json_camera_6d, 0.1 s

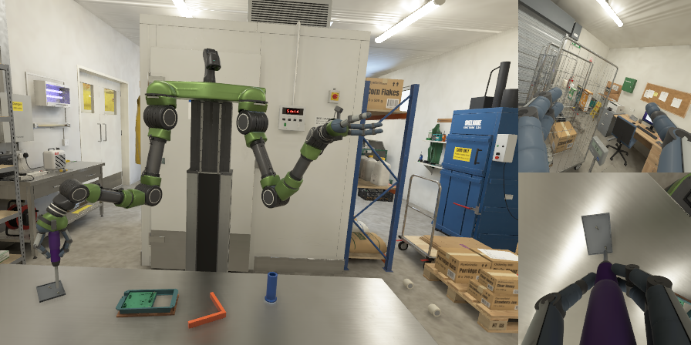R -742 293 1015, -4 99 14, 74 -6 66, 18, tips 0 -18 145, 12 17 146, -12 18 147. L 366 -163 903, 80 -8 -59, -60 -16 -79, 118, tips 0 68 145, 12 -67 146, -12 -67 147. Base. Camera 1433, 6 -98 -17
{"right": {"position": [-0.742, 0.293, 1.015], "rotation": [-0.667, -0.125, 0.735, 0.744, -0.064, 0.665], "gripper": 0.018, "thumb": [0.000, -0.018, 0.145], "index": [0.012, 0.017, 0.146], "middle": [-0.012, 0.018, 0.147]}, "left": {"position": [0.366, -0.163, 0.903], "rotation": [0.029, -0.983, 0.179, -0.597, -0.160, -0.786], "gripper": 0.118, "thumb": [0.000, 0.068, 0.145], "index": [0.012, -0.067, 0.146], "middle": [-0.012, -0.067, 0.147]}, "base": [0.000, 0.000, 0.000]}

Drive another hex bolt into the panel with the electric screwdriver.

{"right": {"position": [-0.747, 0.303, 1.023], "rotation": [-0.666, -0.125, 0.735, 0.745, -0.064, 0.664], "gripper": 0.003, "thumb": [0.000, 0.009, 0.131], "index": [0.012, -0.005, 0.135], "middle": [-0.012, -0.008, 0.135]}, "left": {"position": [0.366, -0.163, 0.904], "rotation": [0.030, -0.983, 0.179, -0.596, -0.161, -0.786], "gripper": 0.118, "thumb": [0.000, 0.068, 0.145], "index": [0.012, -0.066, 0.146], "middle": [-0.012, -0.066, 0.146]}, "base": [0.000, 0.000, 0.000]}
